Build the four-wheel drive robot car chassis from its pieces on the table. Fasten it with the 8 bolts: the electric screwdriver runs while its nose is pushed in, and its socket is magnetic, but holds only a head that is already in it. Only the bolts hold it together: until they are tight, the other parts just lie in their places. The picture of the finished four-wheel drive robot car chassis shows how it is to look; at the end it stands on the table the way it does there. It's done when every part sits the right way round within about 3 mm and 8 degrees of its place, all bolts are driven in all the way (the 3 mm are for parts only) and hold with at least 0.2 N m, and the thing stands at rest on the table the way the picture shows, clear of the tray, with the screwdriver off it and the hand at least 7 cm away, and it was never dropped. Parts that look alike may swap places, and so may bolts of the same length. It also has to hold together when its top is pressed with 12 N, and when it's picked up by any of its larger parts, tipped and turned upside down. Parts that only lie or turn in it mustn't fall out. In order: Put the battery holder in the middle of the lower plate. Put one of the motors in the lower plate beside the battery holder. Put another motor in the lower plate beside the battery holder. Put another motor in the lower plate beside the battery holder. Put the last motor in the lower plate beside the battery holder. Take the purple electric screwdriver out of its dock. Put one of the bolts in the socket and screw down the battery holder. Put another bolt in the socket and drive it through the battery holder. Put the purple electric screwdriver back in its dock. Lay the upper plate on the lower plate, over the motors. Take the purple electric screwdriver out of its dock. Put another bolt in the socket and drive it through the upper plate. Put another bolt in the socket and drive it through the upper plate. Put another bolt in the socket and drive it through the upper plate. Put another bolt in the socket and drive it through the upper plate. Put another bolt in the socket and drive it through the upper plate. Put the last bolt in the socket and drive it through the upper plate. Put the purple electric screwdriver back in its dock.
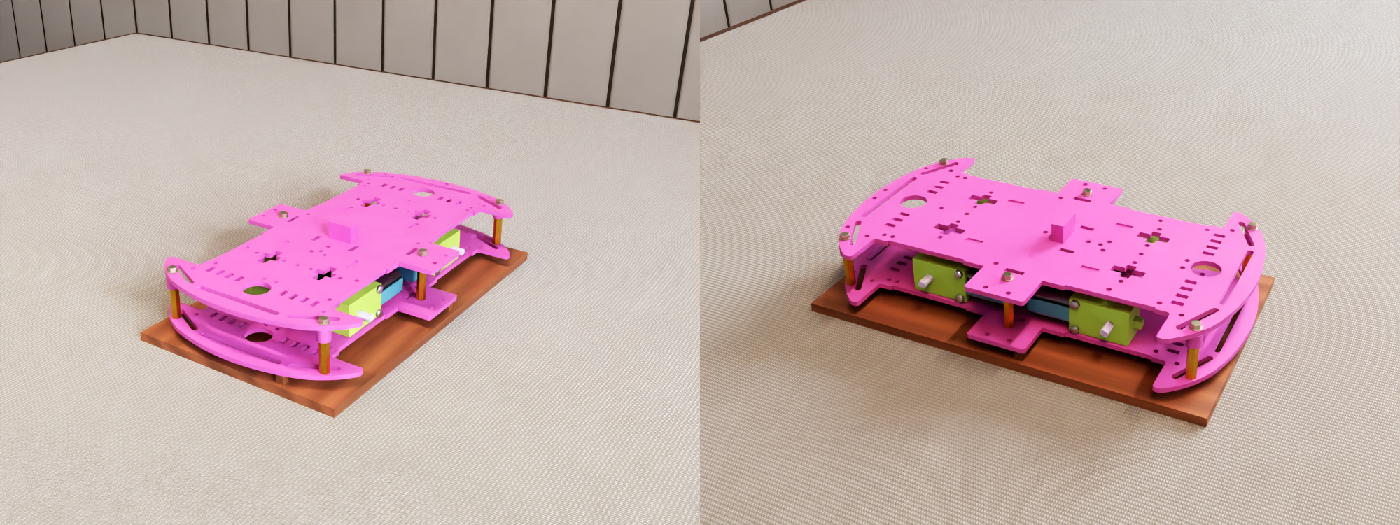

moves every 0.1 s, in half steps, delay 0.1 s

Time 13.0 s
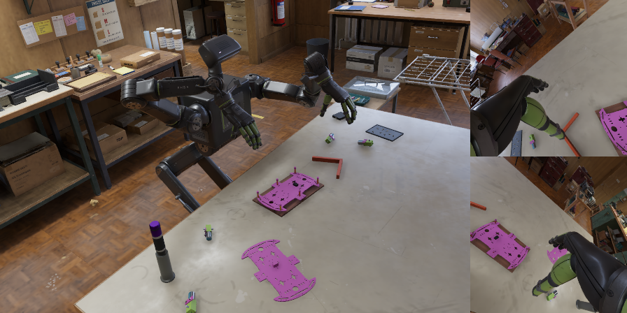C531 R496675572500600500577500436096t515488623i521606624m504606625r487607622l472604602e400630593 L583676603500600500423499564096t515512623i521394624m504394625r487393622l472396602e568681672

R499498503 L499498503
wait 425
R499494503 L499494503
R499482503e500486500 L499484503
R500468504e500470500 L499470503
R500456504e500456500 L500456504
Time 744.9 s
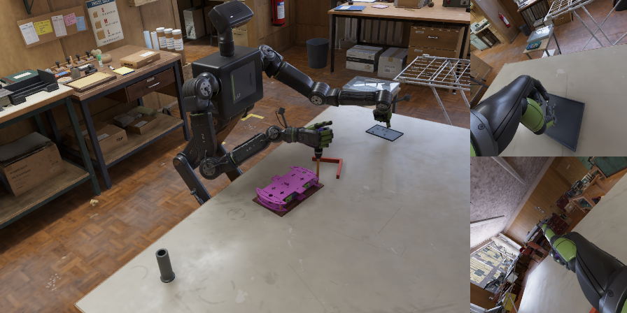C531 R579684596594498534533496406000t567594580i522546577m505544576r489542575l471544575e458722604 L666739690520598498488500401004t518467606i518439607m507457574r490460566l478460559e586694703

L496524498
L496512498
hold
hold
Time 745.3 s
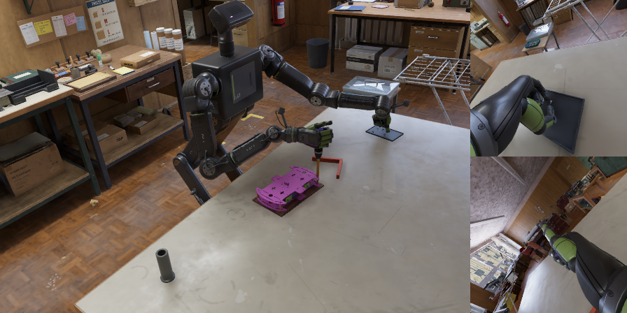C531 R579684596594498534533496406000t567594580i522546577m505544576r489542575l471544575e458722604 L666744690520598497487500401004t518467606i518439607m507457574r490460566l478460559e585695702

hold
hold
hold
hold
R497510499
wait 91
L495496503500496500500
L492496510500492500500
L486498516500486500500
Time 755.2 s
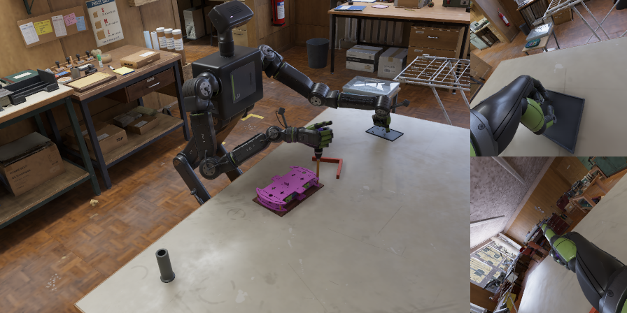C531 R579684597594498534533496406000t567594580i522546577m505544576r489542575l471544575e458722604 L666744690520598498489500401004t518467606i518439607m507457574r490460566l478460559e585695702

L482498521500480500500
L484498520500480500500
L489496512500486500500
hold
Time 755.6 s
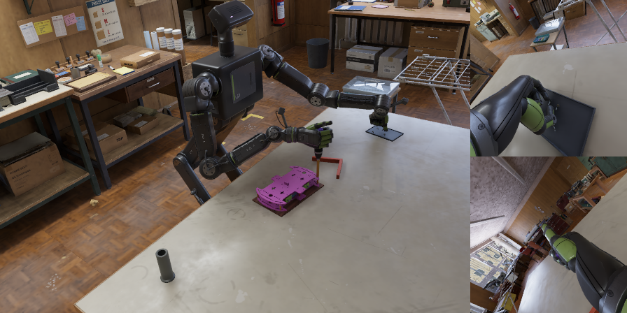C531 R579684597594498534534496406000t567594580i522546577m505544576r489542575l471544575e458722604 L663744694521598500501500400004t518467606i518439607m507457574r490460566l478460559e585695703

L498496501
hold
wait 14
L497500499
L498510504
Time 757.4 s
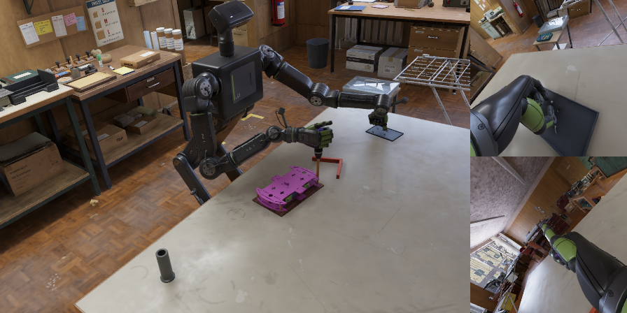C531 R579684597594498534533496406000t567594580i522546577m505544576r489542575l471544575e458722604 L663744695520598501504500400004t518467606i518439607m507457574r490460566l478460559e585695703

L497518507502498499500
L498518504
L497516499
L497514499
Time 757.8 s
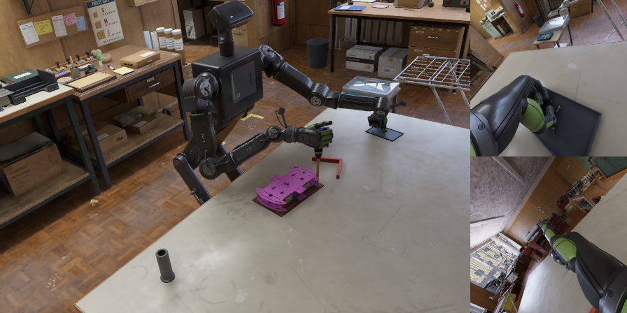C531 R579684597594498534533496406000t567594580i522546577m505544576r489542575l471544575e458722604 L663748696521598501505501400004t518467606i518439607m507457574r490460566l478460559e585695703

L497514499t500501501
Li499499501
L498510501t499502502
Lt500502503i499499502
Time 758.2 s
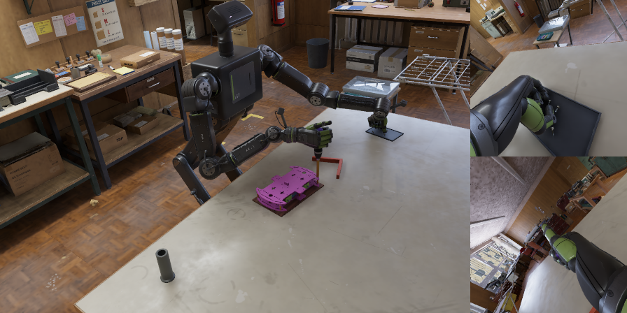C531 R579684596594497534534496406000t567594580i522546577m505544576r489542575l471544575e458722605 L663748696522598502505500400003t518466605i519439607m507457574r490460566l478460559e585695702

L496508500t500502503
R499510498
Lt500503503i499499502
hold
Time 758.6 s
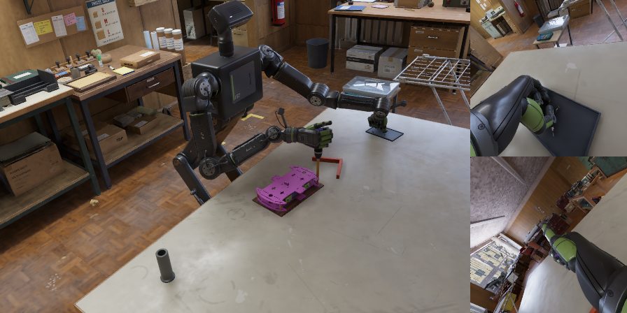C531 R579684596594497534534496406000t567594580i522546577m505544576r489542575l471544575e458722604 L663748696522598501505500400003t517466606i518439607m507457574r490460566l478460559e585695702

hold
Lt500500502i500501501
Lt500499500i500502499m500499499
L497508499t501497498i501504498m500500498r500500498l501500499
Lt501494497i501506497m500500497r500500497l501500497
Lm500500497
Lm500500497r500500497
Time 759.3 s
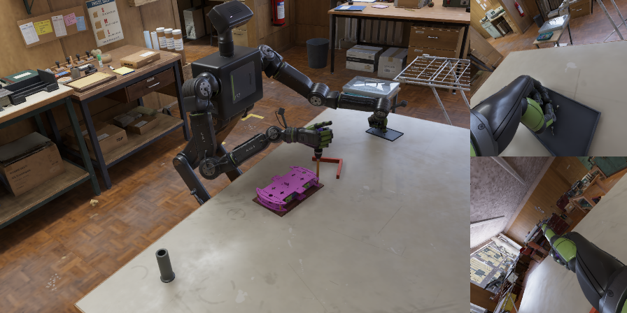C531 R579684596594497534533496406000t567594580i522546577m505544576r489542575l471544575e458722604 L663748696521598501505500400000t518462603i519444605m507457572r490460564l479460557e585695702

Lm500500497r500500497l500500498
L496504500t500499501i500501501m500500497l500500498
Li500502501m500500497r500500497l500499498
L496506500t499498501m500500497r500499497l500499498
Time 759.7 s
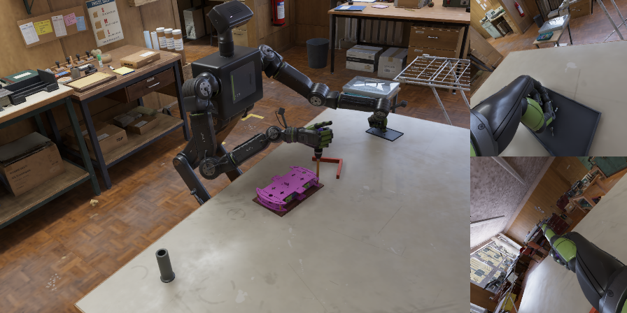C531 R579684596594498534534496406000t567594580i522546577m505544576r489542575l471544575e458722604 L663749696521598502505501400000t519460603i519446605m507457568r490460561l479460555e585695702

Li500502500m500500497l500499498
Lt499497500i500503500m500500497r500499497l500499498
Lt500497499l500499498
Lm500499498r500499498
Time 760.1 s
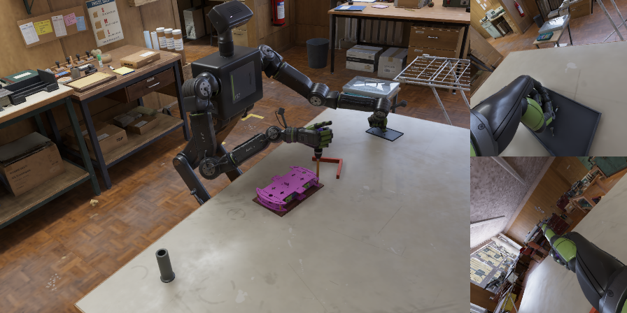C531 R579684596594497534534496406000t567594580i522546577m505544576r489542575l471544575e458722604 L663748696521598502505501400000t518460604i519446605m507457565r490459558l478459553e585695702

Lt500496499
Lr500499499l500500499
Lm500499499r500498499
L497508499
Li501504499
Le489510486
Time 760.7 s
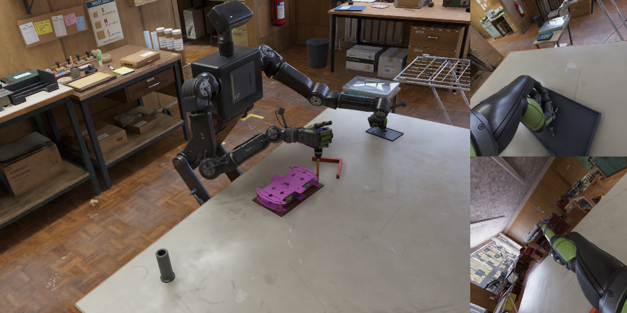C531 R579684596594497534534496406000t567594580i522546577m505544576r489542575l471544575e458722604 L663748696521598502505501400000t518460604i519446606m507455563r490457556l478458551e585695702

hold
hold
R500504500 L497504499
R500498500 L497500499
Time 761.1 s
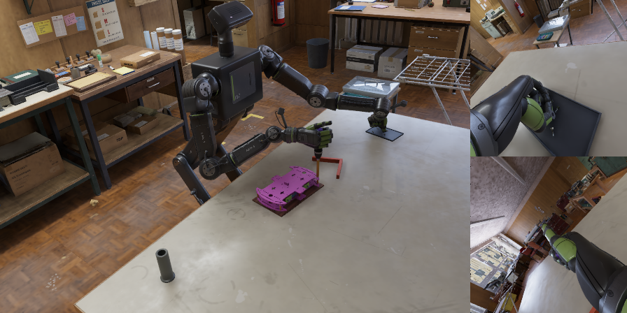C531 R579684596594497534533496406000t567594580i522546577m505544576r489542575l471544575e458722604 L663748696521598502505501400000t519460604i520446606m507455562r490457556l478458551e584696700

R499496498 L498494501
R497496499 L498488501
R496494500 L498484501t500495498i500505498
R494492502 L496484500
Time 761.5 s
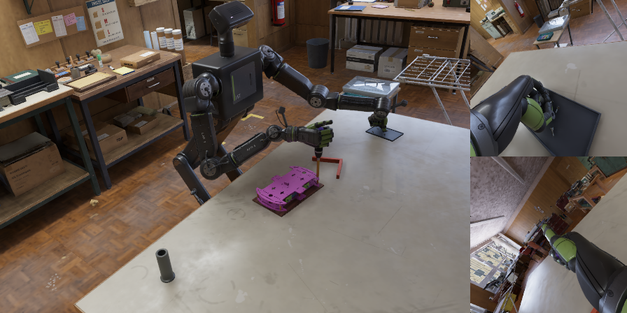C531 R579683596594498533533497406000t567594580i522546577m505544576r489542575l471544575e459722604 L663747696521598502505501400000t518460605i520447607m507455562r490457556l478458551e584696701

R496490500 L496488500
R497486502 L497492499
R497486502
R498490501e502492489 L497496499
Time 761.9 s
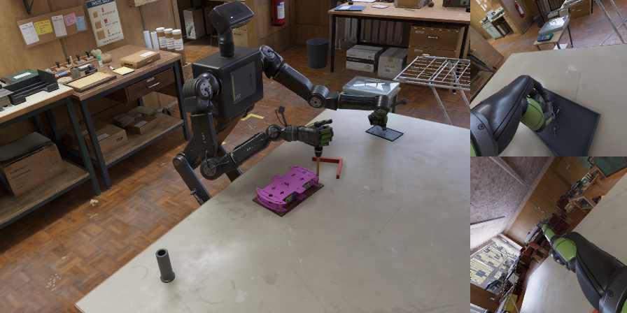C531 R579682596594497533533497406000t567595580i522546577m505544576r489542575l471543575e459722604 L663745696521598502505501400000t518460606i519447607m507455562r490457556l478458551e584696701

R497492499
hold
hold
hold
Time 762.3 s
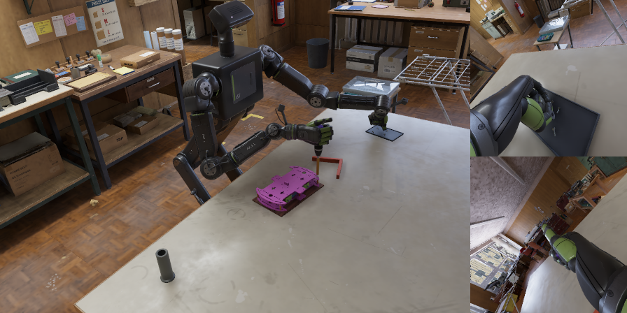C531 R579681596594497533533497406000t567595580i522546577m505544576r489542575l471543575e459721603 L663745696521598502505501400000t518460606i519447607m507455562r490457556l478458551e584696701

hold
hold
hold
hold
hold
hold
hold
hold
hold
hold
hold
Lt501495497
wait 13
R498494501 L497494502499502498500
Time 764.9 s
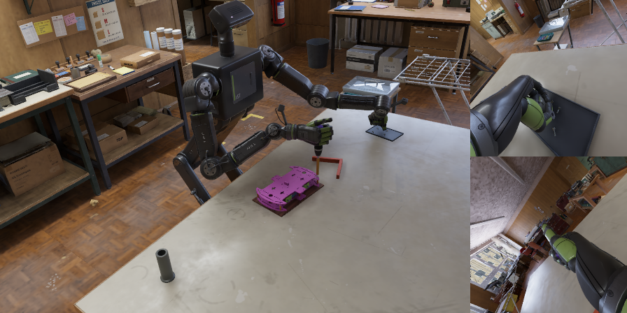C531 R579681596594497533533497406000t567595580i522546577m505544576r489542575l471543575e459721603 L663745696521598502505501400000t518460605i519447607m507455562r490457556l478458551e584696701

R498486501 L497486502498506497500
R497476502500500500500 L498474504495512496500
R491460501506496494500 L498456504491522494500
R486448500512492485500 L494440502487530491500
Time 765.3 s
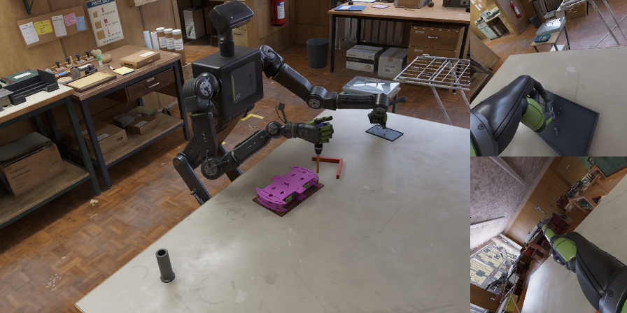C531 R579678596594496533533497406000t567595580i522546577m505544576r489542575l471543575e460720602 L663743696523597498500498400000t518460605i519447607m507455562r490457556l478458551e582699704

R477438498519490478500e498496494 L486430492484540489500
R473434498525488472500 L475432480480548487500
R473438498527486468500 L460448466479552485500
R476444499527486468500 L446468452479552485500
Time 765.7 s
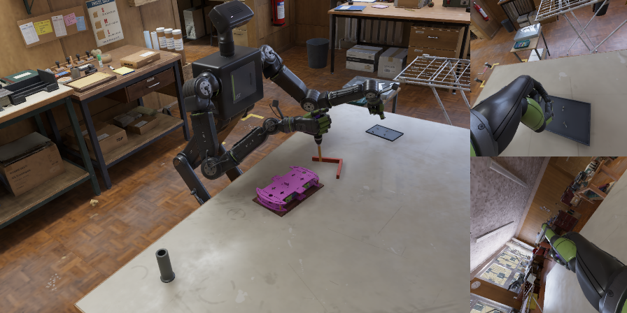C531 R575665596589477538540504409000t567595580i522546577m505544576r489542575l471543575e460720602 L661729693527594479470488405000t518460606i519447607m507455562r490457556l478458551e577707714

R479452497528486470500r500500496 L435482442479552485500
R482456495527486471500 L430490438479552485500
R487466494522488474500 L430494435479550485500e446534534
R488474496518490479500 L432494434477550486500
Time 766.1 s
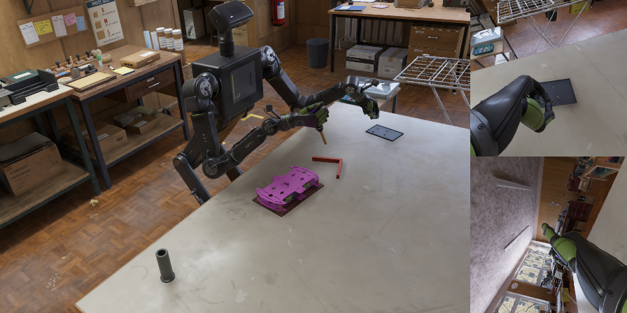C531 R570653596576449540552512415000t567595580i522546577m505544576r489542575l471543575e462722606 L647725680524586454434480427000t518460606i519447607m507455562r490457556l478458551e564717722

R492482498513494487500 L430498431478552488500
R494486499507496493500 L430498431479552485500
R497492499502498496500 L430496431479552485500
L429492434477552486500
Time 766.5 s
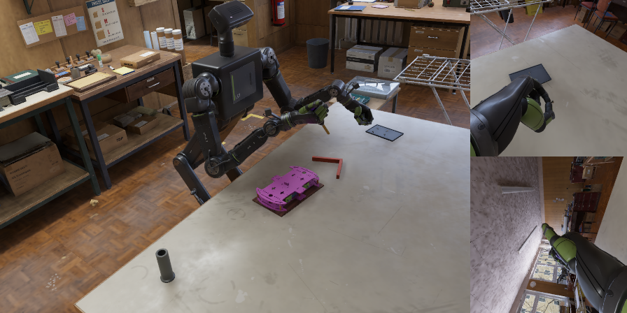C531 R569649595568437538557514419000t567595580i522546577m505544576r489542575l471543575e464723609 L633724667512576437412478457000t518460606i519447607m507455562r490457556l478458551e553723729

L429492434477552486500
L432494434479552485500e487500532
L432496430479552485500
L432498427477552486500
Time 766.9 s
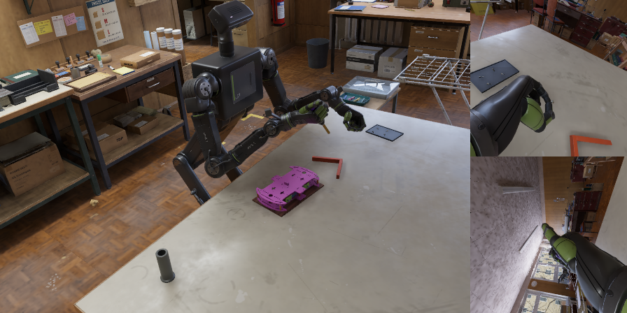C531 R569649595567436538558513420000t567595580i522546577m505544576r489542575l471543575e464723609 L615722649489563423401487503000t518460606i519447607m507455562r490457556l478458551e547724735

L429496426478552488500
L430496431480548487500
R497496502502500499500 L442498442481542488500i501504497
L454500454485534491500
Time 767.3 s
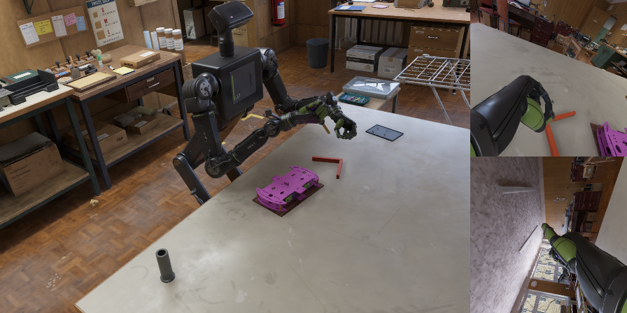C531 R569649595567436538558513420000t567595580i522546577m505544576r489542575l471543575e464723609 L599721634465553423409500541000t518460606i519447607m507455562r490457556l478458551e549723737

L469498470491524494500
L482496483495514496500
R497498499 L493498493496506498500
hold
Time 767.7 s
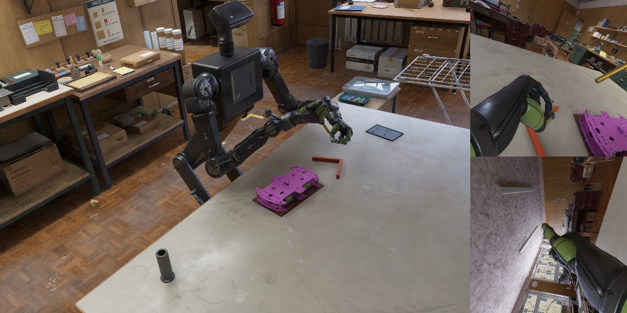C531 R569649595567436537558514420000t567595580i522546577m505544576r489542575l471543575e464723609 L591721627453549427419508558000t518459605i519447607m507455562r490457556l478458551e553722736

L497498499
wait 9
L498498501
hold
hold
hold
hold
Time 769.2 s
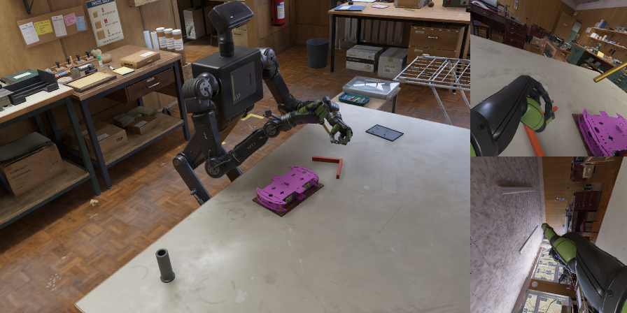C531 R569649595567436537558514420000t567595580i522546577m505544576r489542575l471543575e464723609 L591721626453549426419509558000t518459605i519447607m507455562r490457556l478458551e552722736

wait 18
R500500504 L498498501501502502500
R505506508 L498498501502504503500
R511514514 L498498501505508504500
R515522519 L498498501506512506500
R521532525 L501498502508514509500
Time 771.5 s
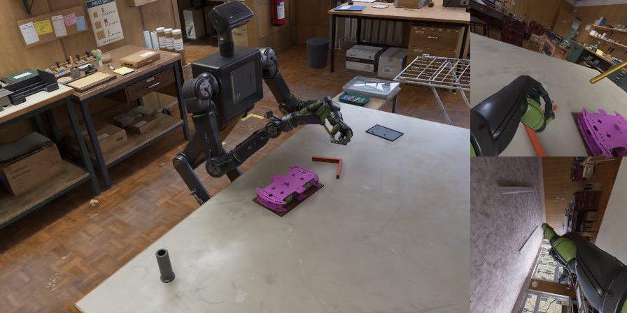C531 R570650596567436537558514420000t567595580i522546577m505544576r489542575l471543575e465724612 L591721626451549428420507560000t518459605i519447607m507455562r490457556l478458551e555721736

R524538530 L500498500509516511500
R523536528 L500498500508516509500
R518532524 L500496500507514507500t501495497
R513528520 L497496499504510507500
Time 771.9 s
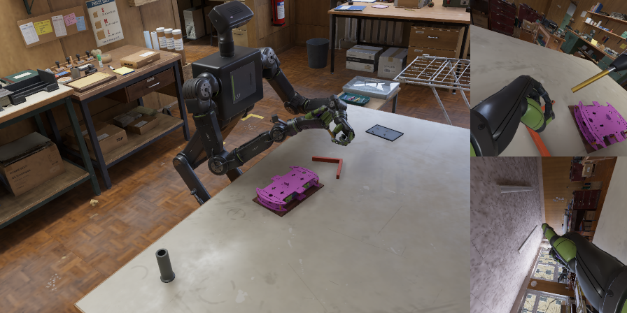C531 R575659602567436537558514420000t567595580i522546577m505544576r489542575l471543575e467726620 L591721627438549438428497569000t518459605i519447607m507455562r490457556l478458551e561718734

R511522517 L497498499502506503500
R508516512
R504510507
hold
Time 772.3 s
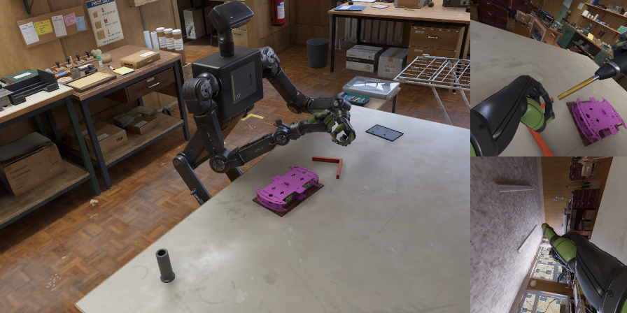C531 R579665606567436537558514420000t567595580i522546577m505544576r489542575l471543575e467727624 L591721627434548443432493573000t518459605i519447607m507455562r490457556l478458551e564717733

R498498501 L498496501
hold
hold
hold
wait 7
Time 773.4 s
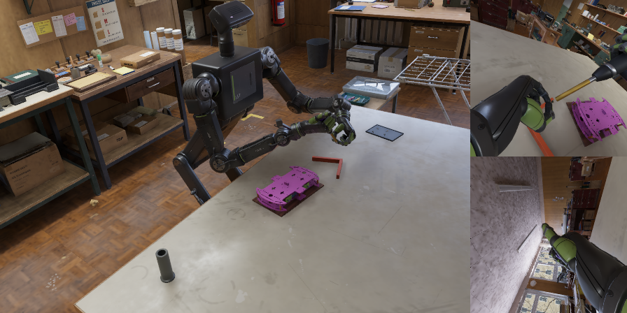C531 R579666606567436537558514420000t567595580i522546577m505544576r489542575l471543575e467727625 L591721627434548443432493573000t518459605i519447607m507455562r490457556l478458551e564717733

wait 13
L496494498501502502500
L496490498502504503500
L494490499504504502500
L494494499
L496494498499498498500
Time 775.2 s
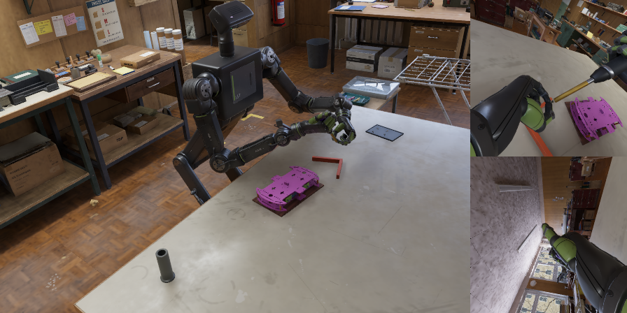C531 R579666606567436537558514420000t567595580i522546577m505544576r489542575l471543575e467727625 L590720627432548444433491574000t518459605i519447607m507455562r490457556l478458551e565716732

L496494498495494496500
L496496500494492494500
L497496502496490493500
L497496499499496498500
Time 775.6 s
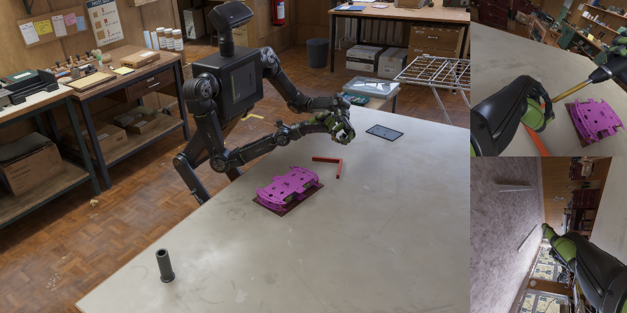C531 R579666606567436537558514420000t567595580i522546577m505544576r489542575l471543575e467727625 L590719626435548441431494572000t518459605i519447607m507455562r490457556l478458551e564717733

L497498499503506505500
L496498498507514507500
L496498498508516509500
L496498498508514509500
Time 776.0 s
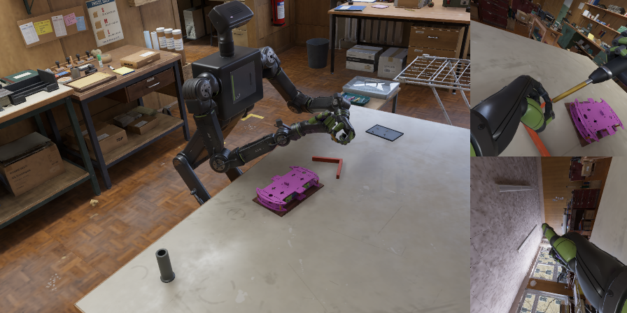C531 R579666606567436537558514420000t567595580i522546577m505544576r489542575l471543575e467727625 L590719626432548444433492574000t518459605i519447607m507455562r490457556l478458551e565716732

L497500499506510506500
L499498498500500500500
L499496498497492495500
L497496499496490493500i501504498
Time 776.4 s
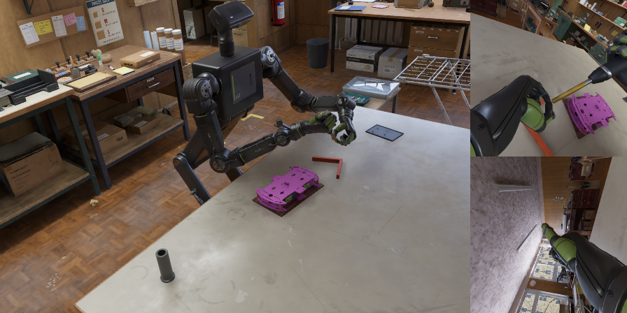C531 R579666606567436537558514420000t567595580i522546577m505544576r489541575l471543575e467727625 L590719626427547451439486578000t519460605i519447607m507455562r490457556l478458551e568715730

L495496503494492494500
hold
L497496499499498498500
L500500500
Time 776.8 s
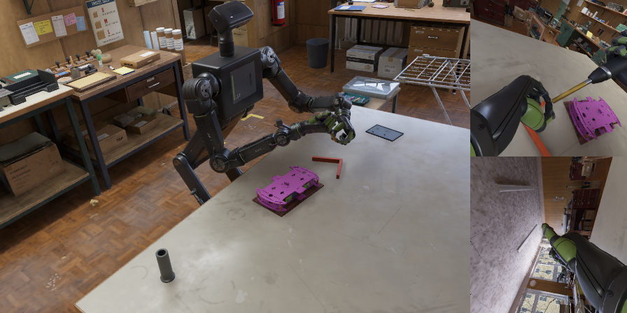C531 R579666606567436538558514420000t567595580i522546577m505544576r489541575l471543575e467727625 L590719626432548445434491574000t519460605i520447607m507455562r490457556l478458551e565716732

L499506503
L500508504
L502506506
Lt501494497
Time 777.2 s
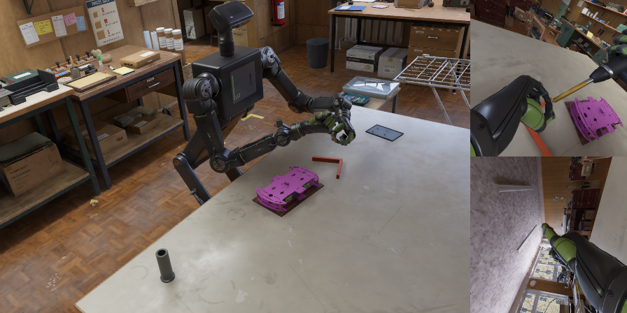C531 R579666606567436537558514420000t567595580i522546577m505544576r489541575l471543575e467727625 L590720627432548444433491574000t519459605i520448606m507455562r490457556l478458551e565716732

L500500500t499496498i500503499
hold
Lt499495498i500504499
L496496500t500495498
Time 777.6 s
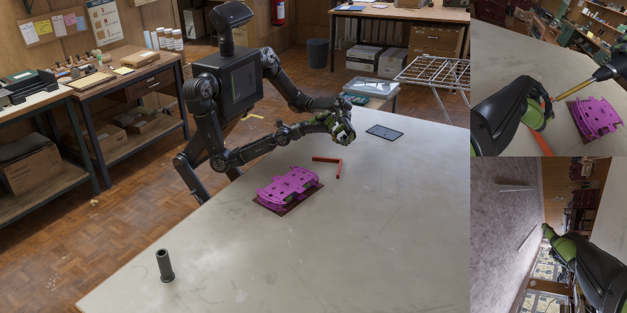C531 R579666606567436537558514420000t567595580i522546577m505543576r489541575l471543575e467727625 L591721627432548444433491574000t518459605i519448606m507455562r490457556l478458551e565716732

Li501504498
Lt500494497i501505498
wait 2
Li501505497
hold
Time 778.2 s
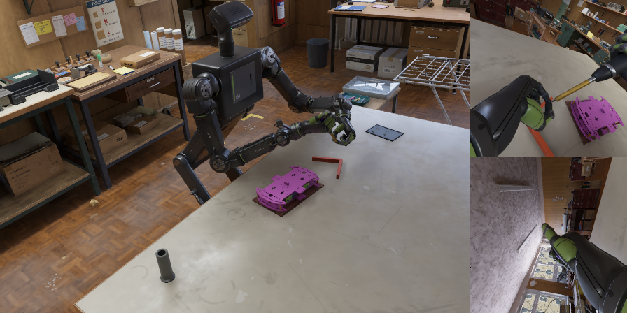C531 R579666606567436537558514420000t567595580i522546577m505543576r489541575l471543575e467727625 L591721627432548444433491574000t518458606i519449607m507455562r490457556l478458551e565716732

hold
hold
hold
hold
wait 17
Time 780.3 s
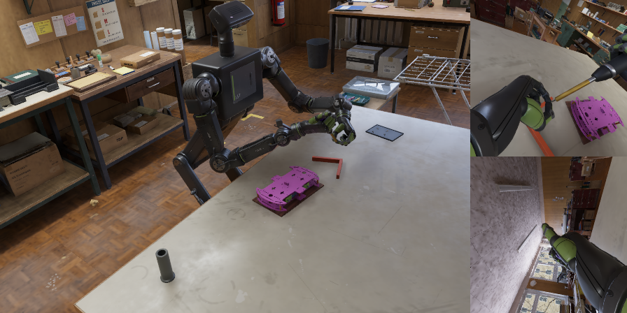C531 R579666606567436537558514420000t567595580i522546577m505543576r489541575l471543575e467727625 L591721627432548444433491574000t518458606i520449607m507455562r490457556l478458551e565716732

hold
hold
hold
hold
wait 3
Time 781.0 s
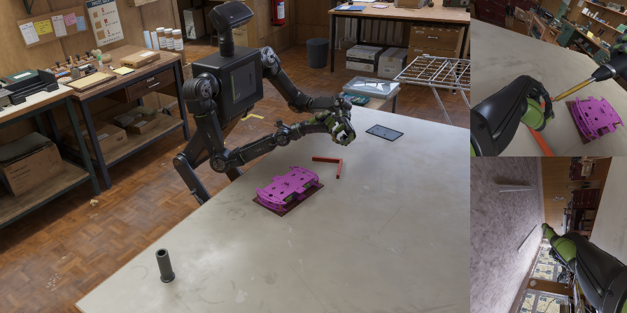C531 R579666606567436537558514420000t567595580i522546577m505543576r489541575l471543575e467727625 L591721627432548444433491574000t518458606i520449607m507455562r490457556l478458551e565716732

hold
hold
hold
hold
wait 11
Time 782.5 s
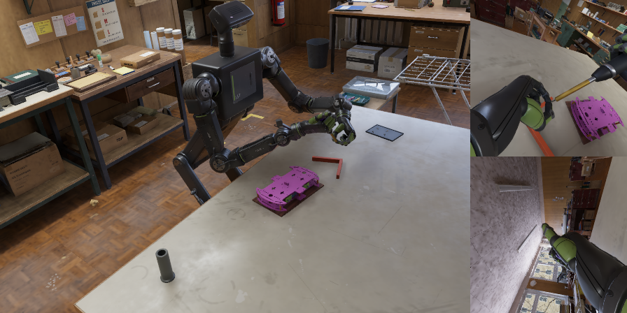C531 R579666606567436537558514420000t567595580i522546577m505543576r489541575l471543575e467727625 L591721627432548444433491574000t518458606i520449607m507455562r490457556l478458551e565716732

hold
hold
hold
hold
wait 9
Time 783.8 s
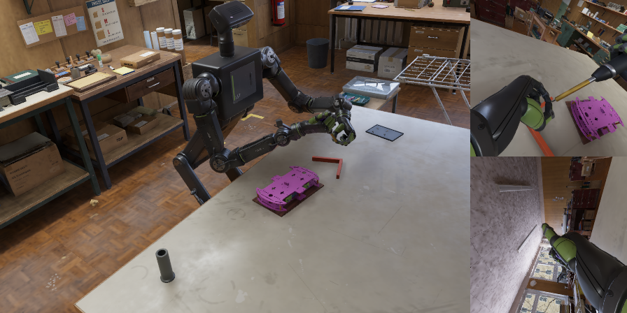C531 R579666606567436537558514420000t567595580i522546577m505543576r489541575l471543575e467727625 L591721627432548444433491574000t518458606i520449607m507455562r490457556l478458551e565716732

hold
hold
hold
hold
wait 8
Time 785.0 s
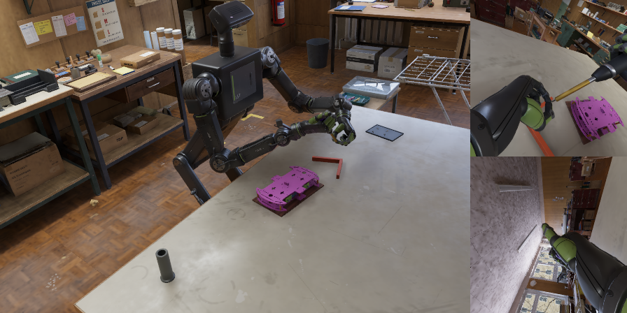C531 R579666606567436537558514420000t567595580i522546577m505543576r489541575l471543575e467727625 L591721627432548444433491574000t518458606i520449607m507455562r490457556l478458551e565716732

hold
hold
hold
hold
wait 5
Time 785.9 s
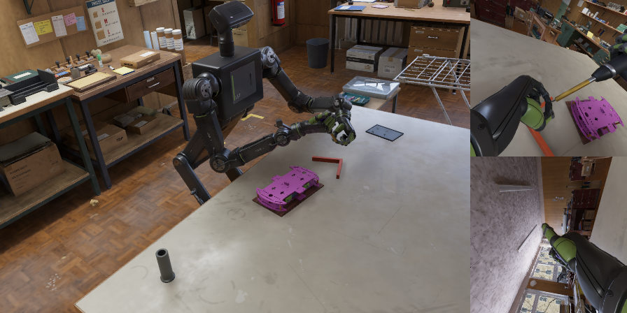C531 R579666606567436537558514420000t567595580i522546577m505543576r489541575l471543575e467727625 L591721627432548444433491574000t518458606i520449607m507455562r490457556l478458551e565716732

hold
hold
hold
hold
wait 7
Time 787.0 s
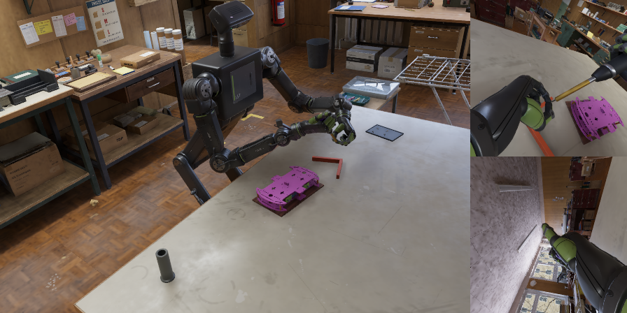C531 R579666606567436537558514420000t567595580i522546577m505543576r489541575l471543575e467727625 L591721627432548444433491574000t518458606i520449607m507455562r490457556l478458551e565716732

hold
hold
hold
hold
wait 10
